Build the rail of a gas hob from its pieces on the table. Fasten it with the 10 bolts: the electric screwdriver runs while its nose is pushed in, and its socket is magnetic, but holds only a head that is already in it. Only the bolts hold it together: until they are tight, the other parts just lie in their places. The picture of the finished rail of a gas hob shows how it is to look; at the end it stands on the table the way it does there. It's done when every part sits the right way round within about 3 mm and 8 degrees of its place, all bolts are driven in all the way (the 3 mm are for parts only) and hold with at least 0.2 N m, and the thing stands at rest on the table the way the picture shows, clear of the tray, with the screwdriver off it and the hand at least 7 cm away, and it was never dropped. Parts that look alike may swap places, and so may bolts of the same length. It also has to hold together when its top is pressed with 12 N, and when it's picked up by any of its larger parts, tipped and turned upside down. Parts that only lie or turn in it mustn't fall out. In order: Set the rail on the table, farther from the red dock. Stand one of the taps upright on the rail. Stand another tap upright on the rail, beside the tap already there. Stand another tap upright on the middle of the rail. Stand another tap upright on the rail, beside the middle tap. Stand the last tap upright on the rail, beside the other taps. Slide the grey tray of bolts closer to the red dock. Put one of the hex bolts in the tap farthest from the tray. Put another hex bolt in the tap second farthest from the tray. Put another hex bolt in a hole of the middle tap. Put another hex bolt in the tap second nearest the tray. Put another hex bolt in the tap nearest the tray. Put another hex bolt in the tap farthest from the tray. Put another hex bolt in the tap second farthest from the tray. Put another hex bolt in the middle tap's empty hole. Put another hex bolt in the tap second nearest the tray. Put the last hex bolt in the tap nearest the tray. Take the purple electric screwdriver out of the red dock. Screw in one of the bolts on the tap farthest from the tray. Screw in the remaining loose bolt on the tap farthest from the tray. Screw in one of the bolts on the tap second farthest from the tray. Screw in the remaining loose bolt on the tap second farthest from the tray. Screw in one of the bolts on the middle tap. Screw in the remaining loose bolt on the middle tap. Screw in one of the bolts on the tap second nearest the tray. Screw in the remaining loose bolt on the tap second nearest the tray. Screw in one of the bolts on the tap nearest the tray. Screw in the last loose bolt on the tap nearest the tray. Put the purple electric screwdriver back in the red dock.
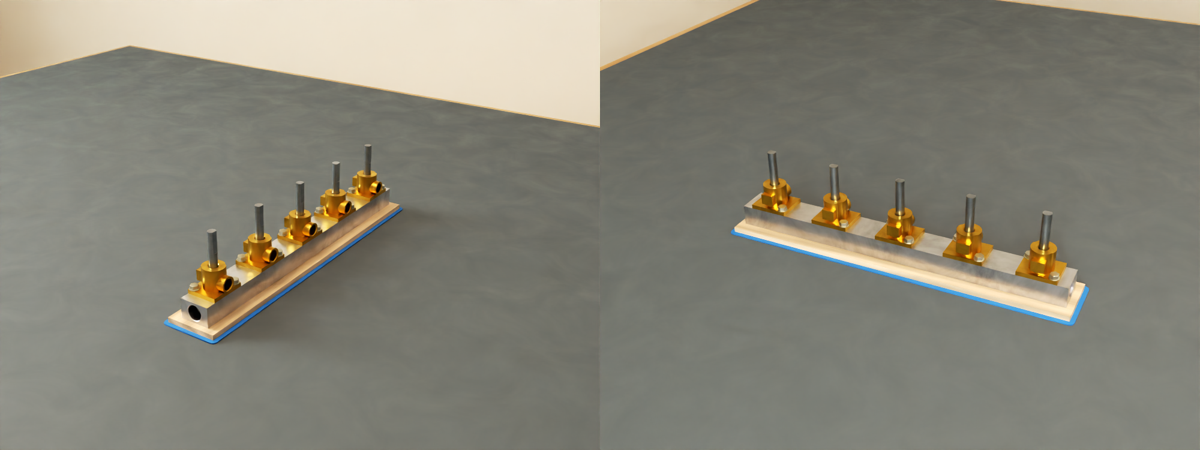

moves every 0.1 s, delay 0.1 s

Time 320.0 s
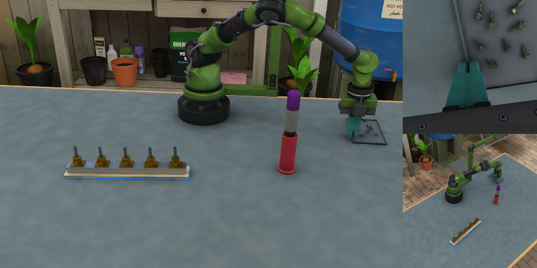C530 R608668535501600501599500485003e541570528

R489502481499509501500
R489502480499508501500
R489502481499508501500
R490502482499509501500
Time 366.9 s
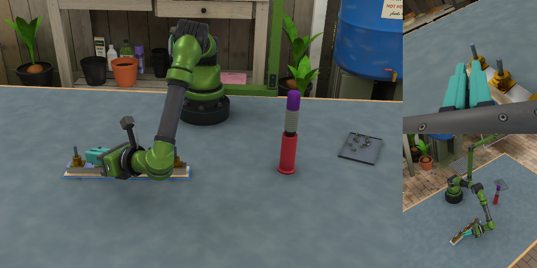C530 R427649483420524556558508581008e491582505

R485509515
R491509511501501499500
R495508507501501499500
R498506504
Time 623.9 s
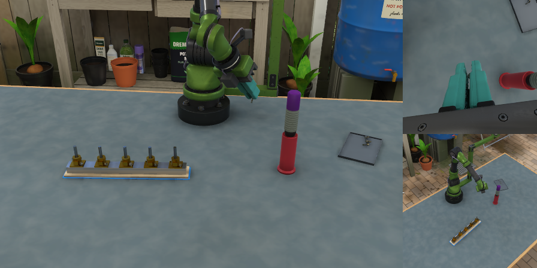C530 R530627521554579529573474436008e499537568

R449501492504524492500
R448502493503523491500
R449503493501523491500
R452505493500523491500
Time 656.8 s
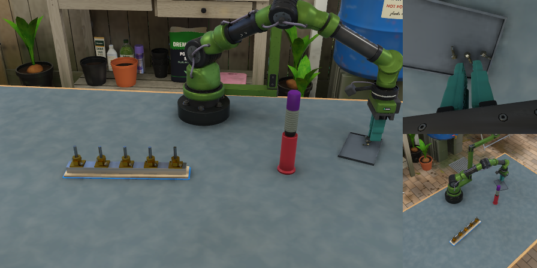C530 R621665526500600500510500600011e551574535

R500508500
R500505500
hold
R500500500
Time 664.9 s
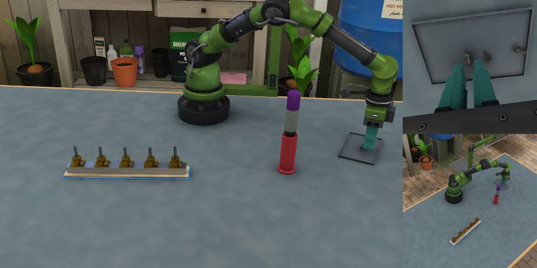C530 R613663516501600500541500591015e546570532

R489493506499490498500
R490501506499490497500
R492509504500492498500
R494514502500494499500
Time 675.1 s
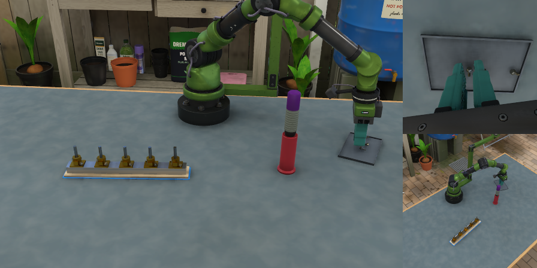C530 R607663519505600499527499596015e540565532

R499508500500515500500
R500509501500510500500
R499508500
R499505500
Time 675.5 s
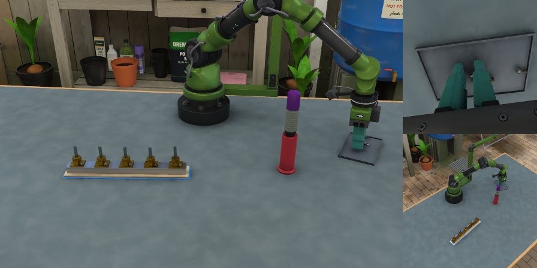C530 R607666519505600498543499590015e541565533

R500502500
hold
R500500500500500500485
hold
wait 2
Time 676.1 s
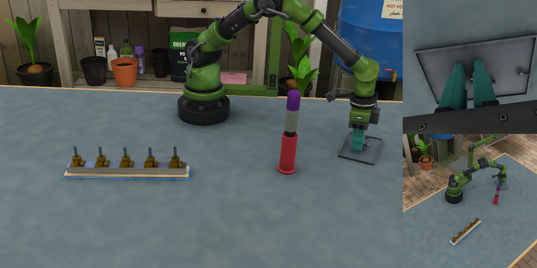C530 R607667519505600498543499590015e541566533

hold
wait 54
R500499500
R500497499
R500494498500501500500
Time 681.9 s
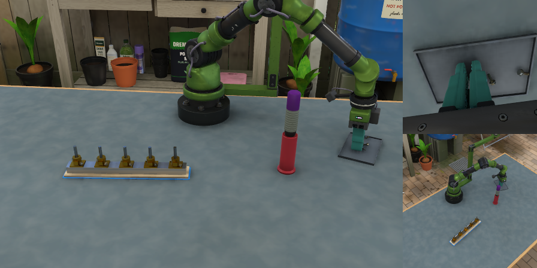C530 R607667519505600498543500590008e541566533

R500489498501503499500
R498481497502505499500
R494472494504509499500
R491465492506513498500e479486499
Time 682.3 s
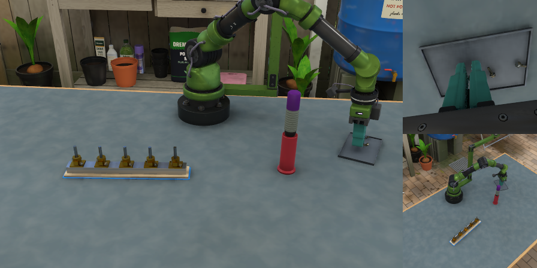C530 R606662518506600499547498588008e539563533

R487460491508518498500
R483458491509521498500
R478458491510523498500
R472460491511524498500
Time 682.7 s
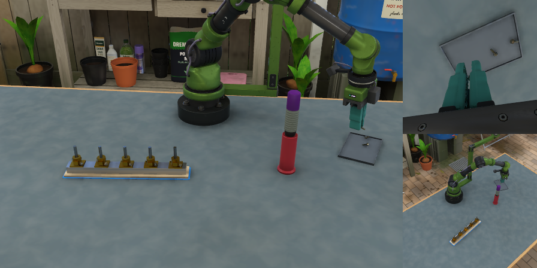C530 R601646514510599508567487573008e529556534

R467463492512525498500
R463465493512524499500
R460466493512524499500
R457468494512524499500
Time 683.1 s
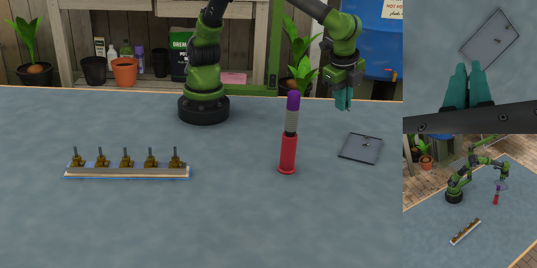C530 R587629511518596519588475541008e515548540

R454471496513523498500
R452475498513523498500
R451480497512523498500
R450485497512523498500
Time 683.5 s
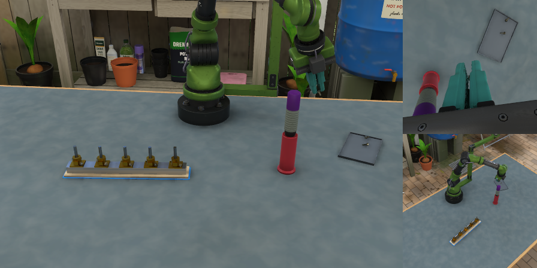C530 R568616509530591528595468503008e504541551

R449489496512523497500
R449491497511523496500
R448493498511523495500
R447496499510523495500
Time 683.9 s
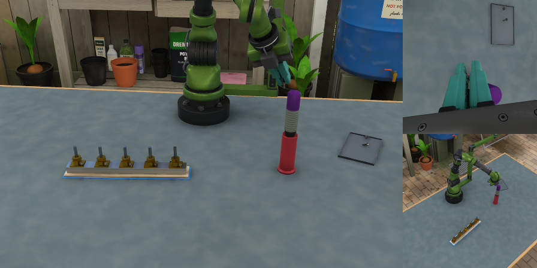C530 R547610507545584529587466465008e499538561

R447500500509523494500
R448504501508523493500
R450506502508523492500
R451507502507523492500
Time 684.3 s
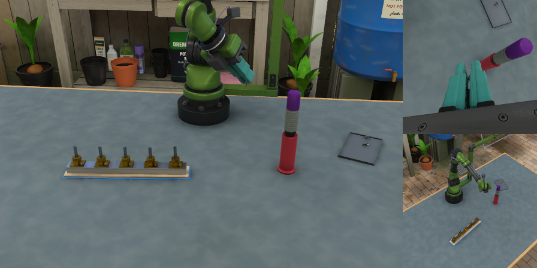C530 R524610507562575521565465433008e497537566

R450509500505523492500
R450510499505523491500
R450512499505523491500
R449514497504523491500
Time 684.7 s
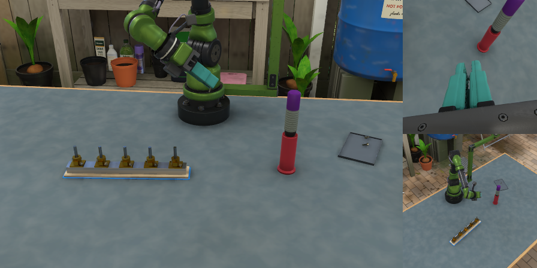C530 R503613507576564503533465412008e492538564

R450518495503523490500
R452522493504522489500
R453525493504521489500
R454526493505520488500e458520482
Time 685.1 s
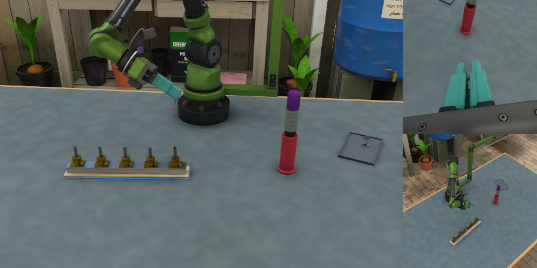C530 R481621505583552479496468405008e480542556

R455526493506519487500
R457527492506518487500
R459529490507516486500
R463531489507513486500
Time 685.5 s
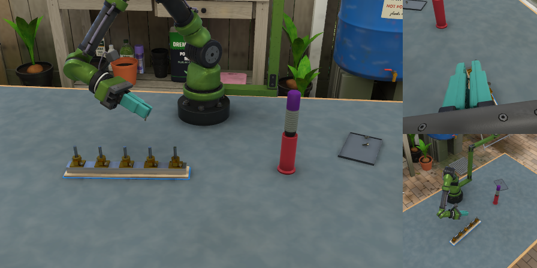C530 R461632502583539459464480409008e461552549

R469530489507510488500
R476528489506508491500
R483525489504506494500
R490522490502503496500
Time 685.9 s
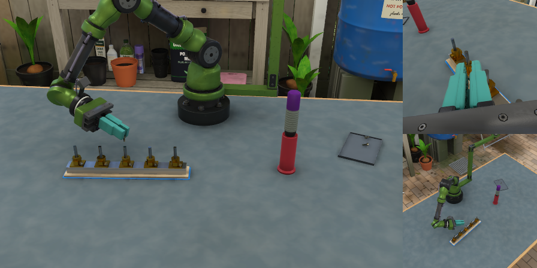C530 R447645498582528449448497415008e446568543

R497518491
R501514493
R503510495
R502506497
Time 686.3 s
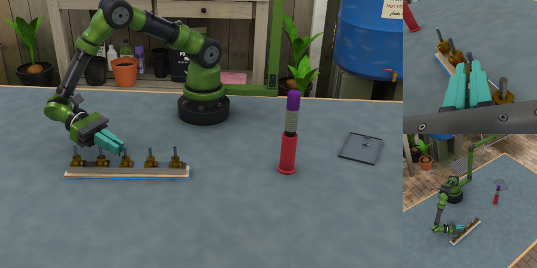C530 R445653494581526448446500416008e442575540

R501503498
hold
hold
hold
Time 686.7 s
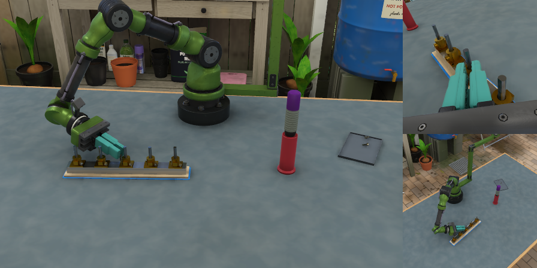C530 R446655493581526448446500416008e442577539

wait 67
R501501501
R501502501
R501503501
R501502500
R501501500
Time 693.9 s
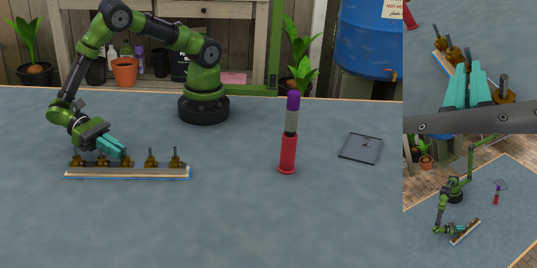C530 R446655494581526448446500416008e442577538

R501501499
R501501499
hold
hold
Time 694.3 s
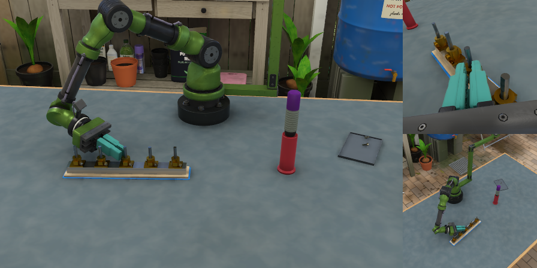C530 R446656493581526448446500416008e442577538

R500501500
hold
R500501500
R500502500
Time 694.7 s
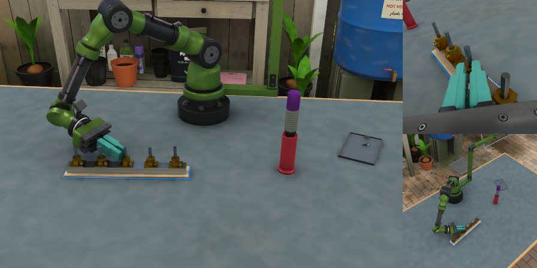C530 R446656493581526448446500416008e442577538

R500502501
hold
hold
hold
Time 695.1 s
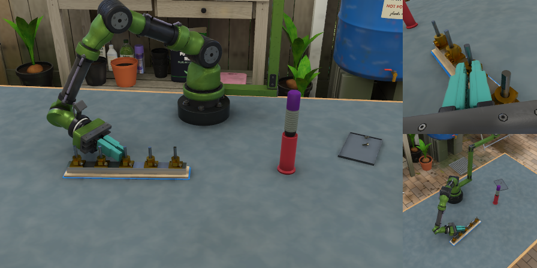C530 R446657494581526448446500416008e442578538

hold
hold
hold
hold
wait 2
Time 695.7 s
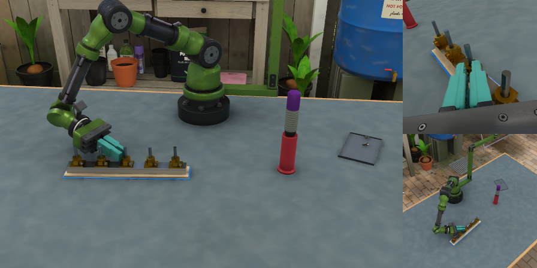C530 R446657494581526448446500416008e442578538

hold
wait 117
R500500500500500500514
R500500500500500500504
hold
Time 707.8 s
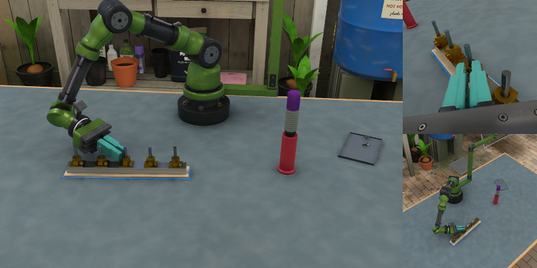C530 R446657494581526448446500416008e442578538

R499498501
R498494503
R495489504
R493485506
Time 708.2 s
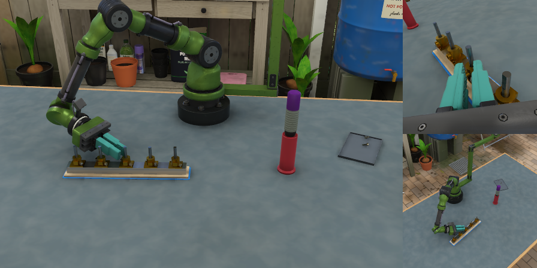C530 R446655494581526448446500416012e442577539

R491479509
R490475511
R490473511
R492473510501499499503
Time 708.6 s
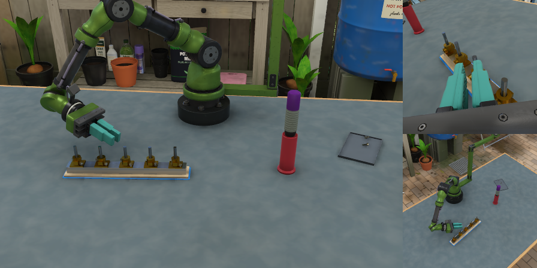C530 R442646498581526448446500416012e443572543

R499477506503498499500
R508482501505496500500
R520490495508494501500
R530496489510492502500
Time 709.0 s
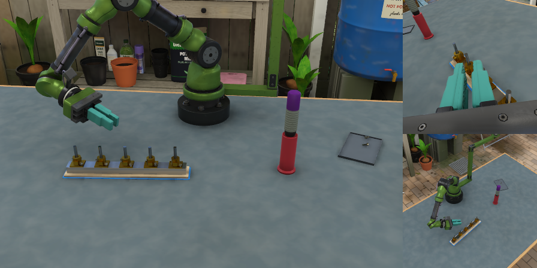C530 R443636500583529453449505414015e446565546

R540499483512490503500
R546501480514489504500
R548502480515488505500
R548502480514489506500
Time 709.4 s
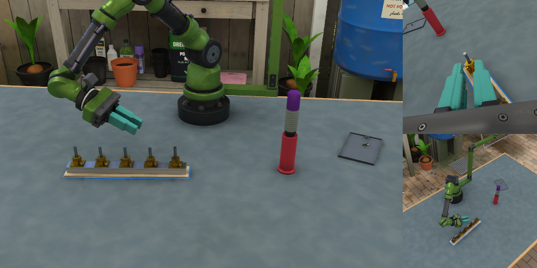C530 R461636493587541472462520410015e458560539

R547503481513489507500
R547504482513490508500
R548504482512490509500
R549503481510491509500
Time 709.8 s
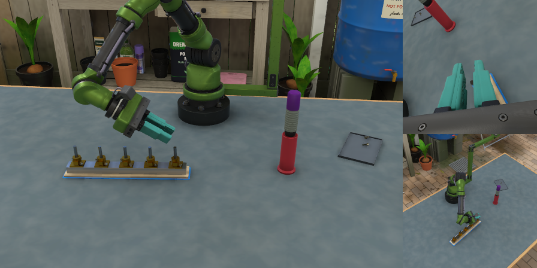C530 R481638485584554496473535410015e472557531

R549504482509492510500
R547505484509492511500
R547504486508492511500
R548504488506493511500
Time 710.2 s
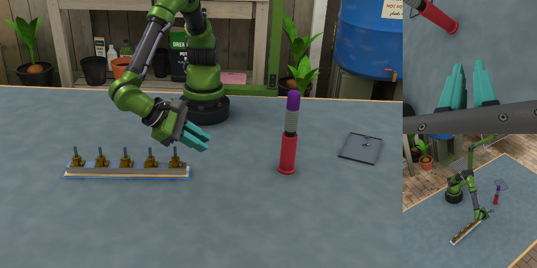C530 R502640477574565515479544412015e486556526

R549504490505493511500
R549505491504494512500
R550506492503494512500
R552507493502494511500
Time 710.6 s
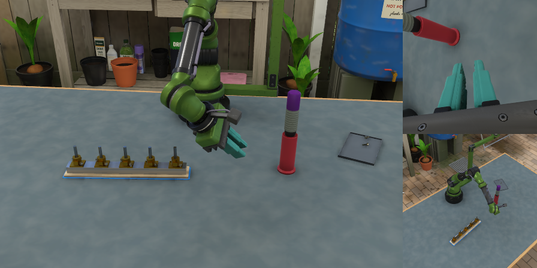C530 R524642473560576527480546414015e500557523

R552507496500494511500e536507499
R550507499499495512500
R550506501499495511500
R550506504499495511500
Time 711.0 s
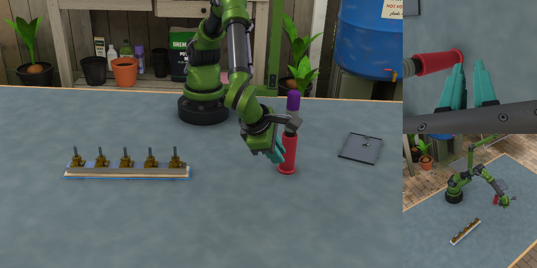C530 R546645472543584532480544412015e515560522

R549506508497495510500
R547506511496496510500
R547506514496496510500
R547506518496496510500
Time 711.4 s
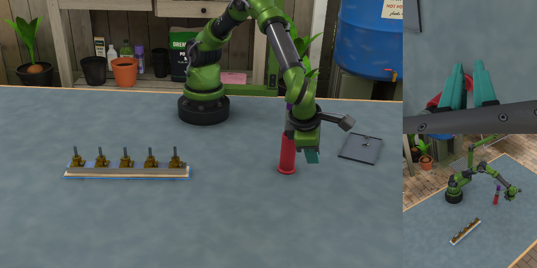C530 R567647476527591531480537409015e529563525

R546508521495496509500
R546509524494496508500
R543511526493495508500e522505516
R540511529493496507500e515503513
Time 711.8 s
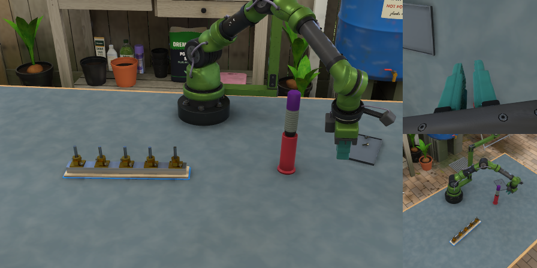C530 R587651485512596525481527406015e542567532

R538510532492496507500e512501512
R538509535492496506500e512502512
R535511537492496505500e512503512
R531512538492496505500e512505511
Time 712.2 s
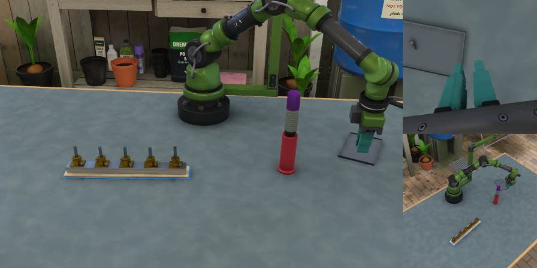C530 R603655499501599514485514402015e548568537

R528512538492497504500e511505510
R524511535493498503500e510506508
R519511530495498502500e508507504
R515509524497499501500e506507500
